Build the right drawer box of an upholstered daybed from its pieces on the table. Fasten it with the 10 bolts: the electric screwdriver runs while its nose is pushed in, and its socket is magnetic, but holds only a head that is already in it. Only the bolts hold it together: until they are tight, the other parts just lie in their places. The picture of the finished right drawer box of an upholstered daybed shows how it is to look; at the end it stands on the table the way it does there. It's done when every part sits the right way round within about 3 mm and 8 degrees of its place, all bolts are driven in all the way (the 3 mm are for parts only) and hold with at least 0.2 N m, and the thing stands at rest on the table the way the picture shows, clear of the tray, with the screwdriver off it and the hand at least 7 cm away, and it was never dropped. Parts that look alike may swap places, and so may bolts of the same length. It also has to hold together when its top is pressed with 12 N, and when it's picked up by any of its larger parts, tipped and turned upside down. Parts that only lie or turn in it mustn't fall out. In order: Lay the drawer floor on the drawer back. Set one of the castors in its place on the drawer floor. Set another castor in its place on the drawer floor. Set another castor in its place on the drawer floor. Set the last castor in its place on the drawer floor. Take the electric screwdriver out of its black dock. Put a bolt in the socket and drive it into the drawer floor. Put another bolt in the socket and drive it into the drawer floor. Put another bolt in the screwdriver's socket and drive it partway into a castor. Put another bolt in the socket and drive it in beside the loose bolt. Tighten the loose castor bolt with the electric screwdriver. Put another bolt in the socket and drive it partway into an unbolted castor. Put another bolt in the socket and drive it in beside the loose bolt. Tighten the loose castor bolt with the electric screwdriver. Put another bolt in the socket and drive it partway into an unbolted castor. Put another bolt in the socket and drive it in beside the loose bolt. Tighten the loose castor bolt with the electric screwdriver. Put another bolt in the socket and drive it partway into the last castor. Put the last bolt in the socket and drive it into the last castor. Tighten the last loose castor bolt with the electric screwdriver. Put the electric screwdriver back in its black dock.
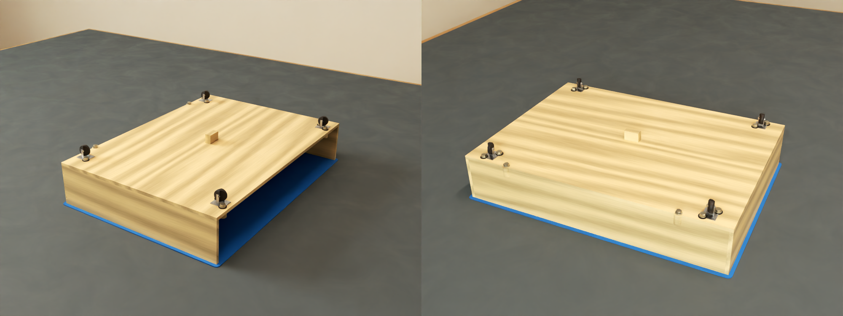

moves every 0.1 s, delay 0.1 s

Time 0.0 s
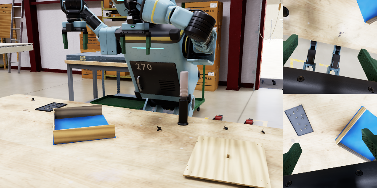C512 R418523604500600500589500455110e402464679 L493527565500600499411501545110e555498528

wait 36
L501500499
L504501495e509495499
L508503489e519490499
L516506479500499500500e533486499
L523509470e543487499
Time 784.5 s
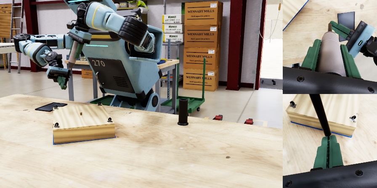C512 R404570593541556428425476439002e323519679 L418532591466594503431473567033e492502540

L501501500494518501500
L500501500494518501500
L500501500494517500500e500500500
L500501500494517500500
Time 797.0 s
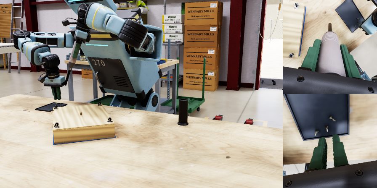C512 R382594633504599515404500527007e324514673 L418531591465593503472486595033e491504539

R494496497498483500500 L501496501506485500500
R494497498498482501500 L501497500505485500500
R494496497497482501500 L501496500505485499500
R494496497498483500500 L501496501506485499500
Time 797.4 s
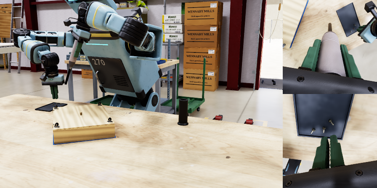C512 R380593632500599512400500500004e325511673 L419530591465594503451479584033e492502539

R494498497498483500500 L501497501506485500500
R495502497498483500500 L500498500505485500500
R496506498498485500500 L499501500504487499500
R497511499499492500500e500502498 L497505501503491499500
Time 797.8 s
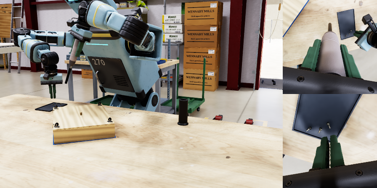C512 R377592630497600509404500473004e324510674 L419529592465594503432473568033e492501540

R499511499500497500500 L497507501502496500500e499501500
R500505499e501502498
hold
L500501500500500500500
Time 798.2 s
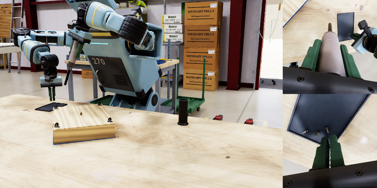C512 R376595630496600508406499465004e325511673 L418531592465594503427471562033e492501540

R500499500
hold
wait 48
R500501500
R500504499
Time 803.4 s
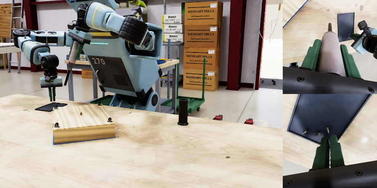C512 R377596630496600508406499466004e325512673 L418532592466594503427471562033e492501540

R500507499
R501508498
R501509498
R501508499
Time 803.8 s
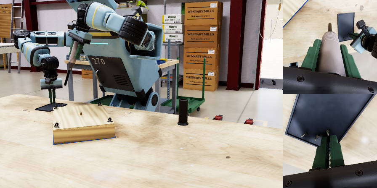C512 R377598629496600508406499466004e325513672 L418532592466594503427471562033e492501540

R500506500
hold
R499502501500500500495
hold
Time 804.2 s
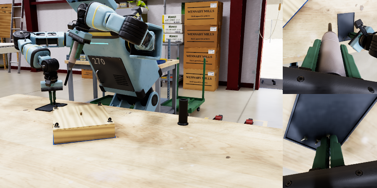C512 R377601629496600508406499465004e325515671 L418532592465594503427471562033e492501540

hold
hold
hold
hold
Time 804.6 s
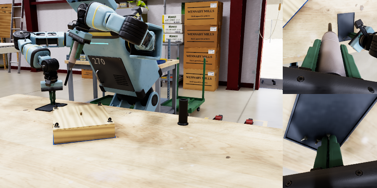C512 R377601629497600507406500465001e325515672 L418532592465594503427471562033e492501540

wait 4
R500499500
R500494500500500500500
R502486498497499499500
R506478493493498498500
R510476488490496496500
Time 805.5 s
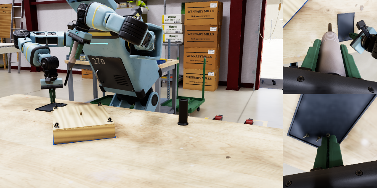C512 R377596628498600504406499465001e325513673 L418532592466594503427471562033e492501540

R512481484487495495500
R512487482485494495500
R513491483485494495500
R513492483485494494500
